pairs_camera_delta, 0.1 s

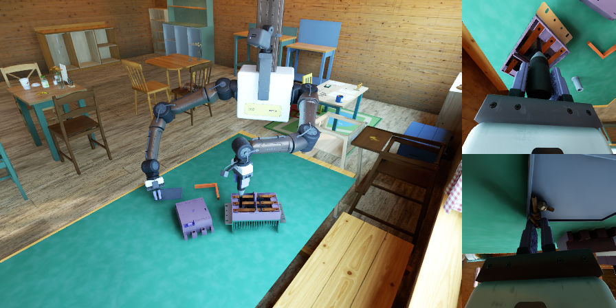R -404 236 1513, 20 97 10, 90 -22 37, 10. L 46 123 1217, 0 85 53, -53 -45 72, 37. Base. Camera 1024, 0 -85 -53

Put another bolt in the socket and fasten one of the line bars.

R: position x=+2 y=+0 z=+0 rotation rx=+0.2 ry=+0.1 rz=-0.3 grip=-10 | L: position x=+1 y=-1 z=+0 grip=-36 | base forward=+0 left=+0 turn_left=+0.0
